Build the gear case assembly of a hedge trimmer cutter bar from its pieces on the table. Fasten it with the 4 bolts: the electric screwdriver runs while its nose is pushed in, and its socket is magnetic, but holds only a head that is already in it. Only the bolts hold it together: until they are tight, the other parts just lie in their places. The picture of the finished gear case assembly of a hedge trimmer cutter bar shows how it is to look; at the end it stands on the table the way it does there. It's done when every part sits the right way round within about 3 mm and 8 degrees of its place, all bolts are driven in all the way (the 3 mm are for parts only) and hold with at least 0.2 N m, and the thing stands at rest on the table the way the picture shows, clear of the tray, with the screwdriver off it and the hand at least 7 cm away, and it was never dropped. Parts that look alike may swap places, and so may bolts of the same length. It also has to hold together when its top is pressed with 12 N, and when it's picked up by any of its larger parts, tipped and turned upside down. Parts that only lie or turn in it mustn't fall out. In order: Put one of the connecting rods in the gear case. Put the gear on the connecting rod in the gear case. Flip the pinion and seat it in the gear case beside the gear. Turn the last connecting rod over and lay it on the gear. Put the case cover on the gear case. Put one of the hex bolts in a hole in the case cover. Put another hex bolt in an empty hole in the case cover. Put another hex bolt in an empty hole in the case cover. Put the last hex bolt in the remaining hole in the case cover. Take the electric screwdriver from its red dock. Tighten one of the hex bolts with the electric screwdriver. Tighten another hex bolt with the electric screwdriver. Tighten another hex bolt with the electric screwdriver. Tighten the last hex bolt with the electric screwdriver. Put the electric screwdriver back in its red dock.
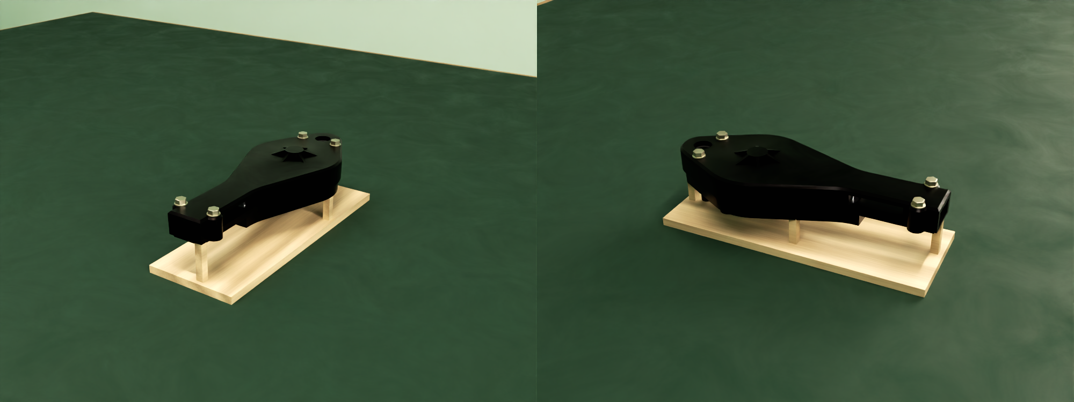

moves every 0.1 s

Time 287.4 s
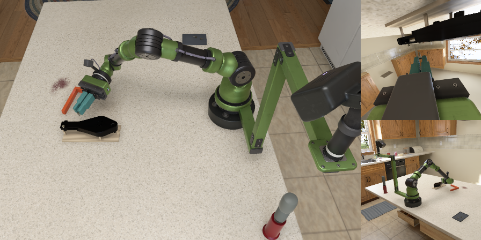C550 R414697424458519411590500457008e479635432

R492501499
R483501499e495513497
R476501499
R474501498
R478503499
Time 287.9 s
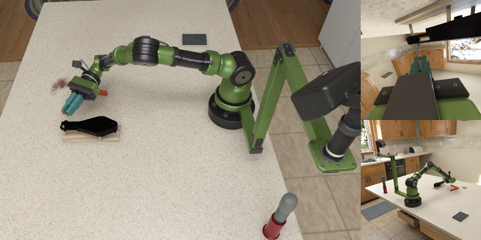C550 R405698423458519411591500458008e476641432

R485506500
R492508500
R497507500
R499506500
R500505500
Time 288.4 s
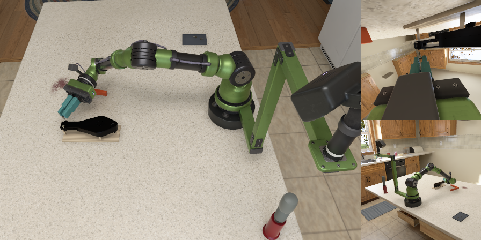C550 R401702423458519411590500457008e474646433

hold
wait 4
R500500499
R500501498
hold
hold
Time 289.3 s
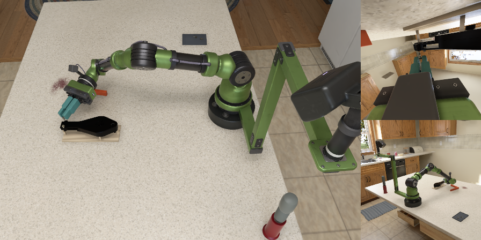C550 R401702422458519411590500457008e474647433

hold
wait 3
R501502500
R501504500
R500505500
R500504500
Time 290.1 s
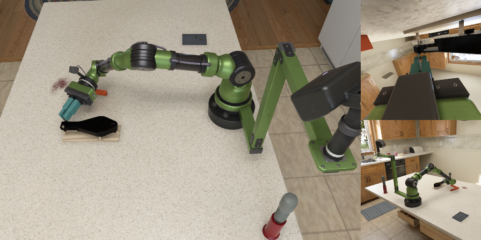C550 R401704422458519411590500457008e474647433

R500504500
R500504500
R500504500
R500504500
R500500500500500500500
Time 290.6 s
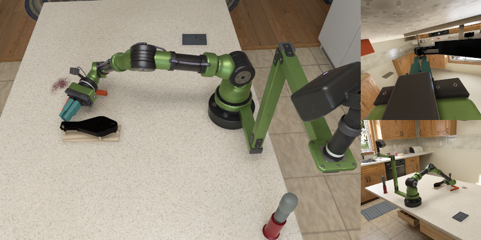C550 R401705422458518411590500457008e473648434

hold
hold
hold
hold
hold
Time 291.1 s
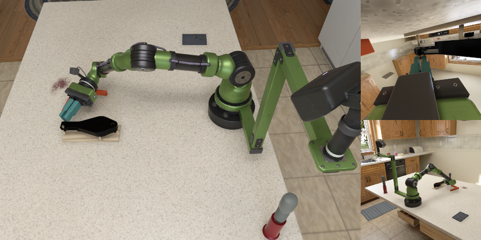C550 R401705422458519411590500457008e474648433

R500500500500500500514
R500500501501500499506
hold
R500500500500500500500
hold
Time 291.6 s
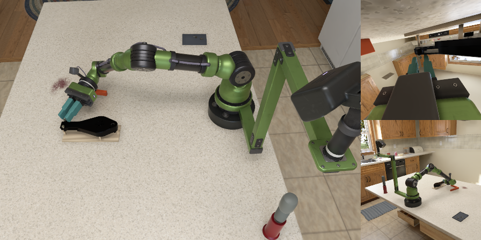C550 R401705422458520412590500457017e474648433

hold
hold
hold
hold
hold
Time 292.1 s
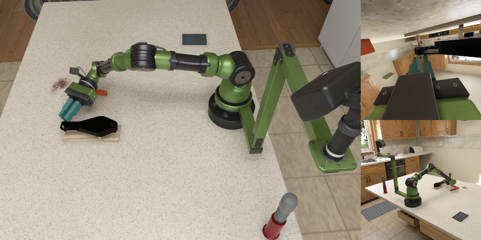C550 R401705422458519411590500457014e474648433

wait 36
R500499500
R500496500
R500491500
R501483501
R505479506502501499500
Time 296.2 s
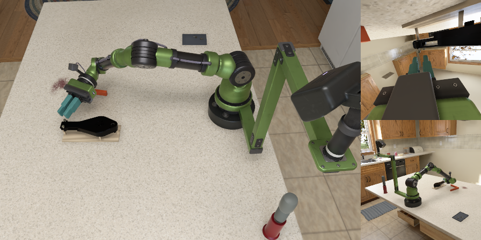C550 R401700423457520412590500457014e475645433

R516484517505503497500
R526490528508505496500
R530491536509506495500e513472500
R532491540510507494526
R533494541510507494500
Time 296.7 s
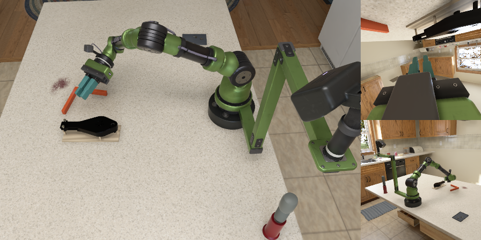C550 R416694440450537422584500446015e481630433

R534496540510506494500
R535495539509506493500
R536494540509507493500e513482504
R536494540509507493500
R535495540509506492500
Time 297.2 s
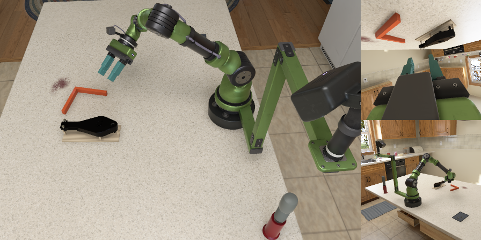C550 R435691461447555436577500436040e488619436

R534496540509507492500
R534498539509507492500
R534501538509507491500
R535502539509507491500e502497508
R535502540508507491500
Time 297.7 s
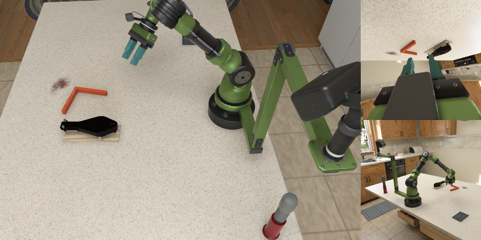C550 R454690483449573454567500426040e493614440

R534502541508507491500
R534501542508507491500
R534501542507506491500
R534502541507507490500e495506517
R535503540507507490500
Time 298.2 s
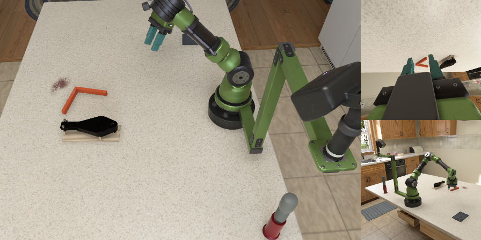C550 R473691505458586470557499418040e492614449

R535505539507507490500
R536507539506507490500
R536509538506507490500e492514523
R537511537506507490500
R536512537506507490500
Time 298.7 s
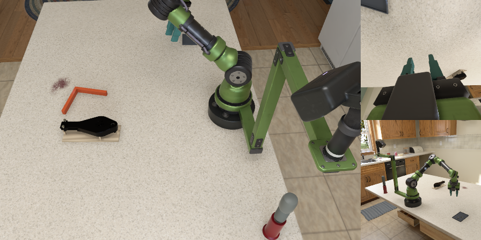C550 R493696526472595485545499411040e489620461

R534514537506507490500
R533516536505507490500
R533519536504507490500e494526529
R533522535504506490500
R532524533505506491500
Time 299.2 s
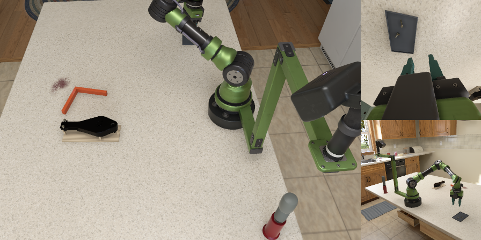C550 R512706545489599495534499406040e487632477

R530524532504506491500
R526521529503505492500
R519515522503504494500
R512510514
R505505506501501499500
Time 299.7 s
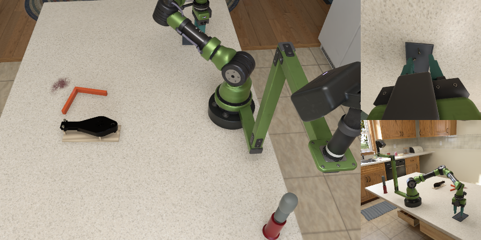C550 R523714557500600499527500404040e488643489

R501501502501500499500
hold
hold
hold
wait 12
R502502500500500500475
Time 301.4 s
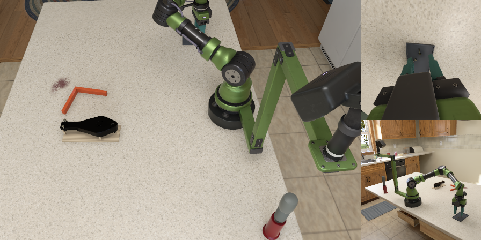C550 R523714557500600500527500404040e488644489

R507506503e502507506
R511510505
R508510504500499500500
R503508501
R500505500
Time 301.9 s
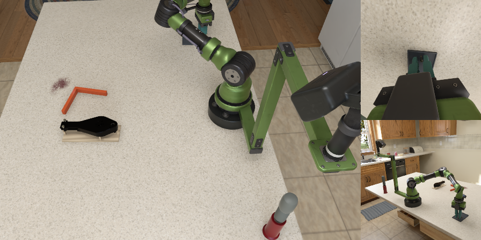C550 R526719559500600500528500404015e489647492

hold
hold
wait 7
R500502500
R499504500
R499505500
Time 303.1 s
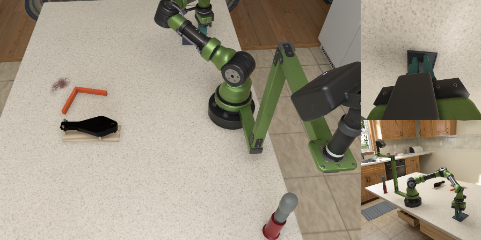C550 R526720559500600500528500404015e489647492

R499505500
R499505500
R500505499
hold
R500500500
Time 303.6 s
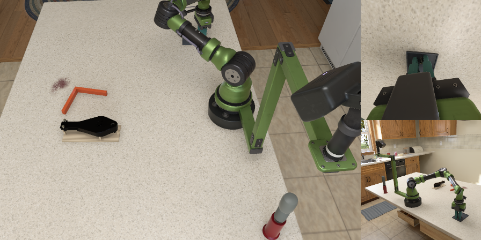C550 R525721558500600500528500404015e489648492

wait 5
R499500499
R497500499
R495500499
R494500499
R495501498
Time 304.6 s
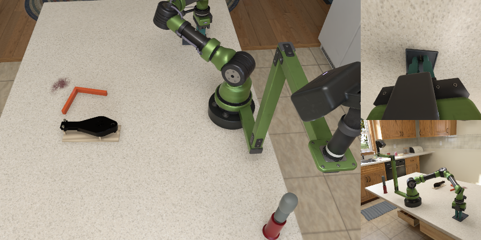C550 R524721558500600500528500404015e488648491

R495501497
R495501497
hold
hold
hold
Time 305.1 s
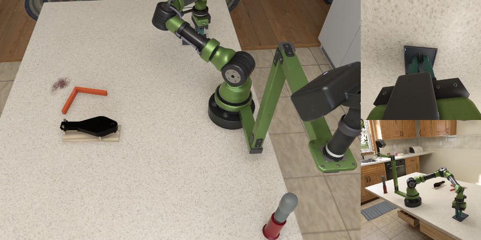C550 R522721557500600500528500404015e487648489

hold
R500501500500500500485
hold
hold
hold
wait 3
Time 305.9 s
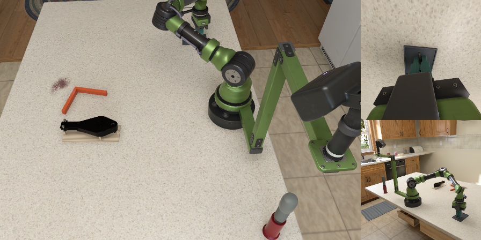C550 R522721557500600500528500404008e487648489

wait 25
R500500501
R500496500
R501491500
R500484498500500501500
R497480493499499502500
R489477481498497505500
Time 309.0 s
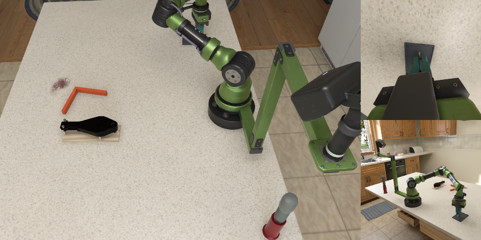C550 R522715556499600500528500404008e488643488

R481475469496495508500
R478473462496493510500e501467473
R478473460495492511500
R477475458495492511500
R474477456494492511500
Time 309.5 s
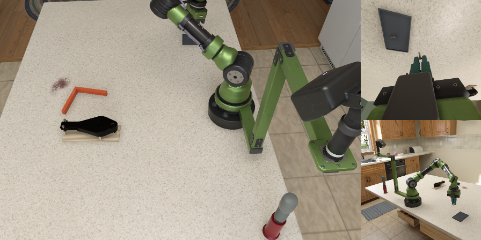C550 R510701536481598492540500408008e489625473

R472479455493492512500
R472482456493492512500e513474472
R470485456492492512500
R467489456492491512500
R464493457492491512500
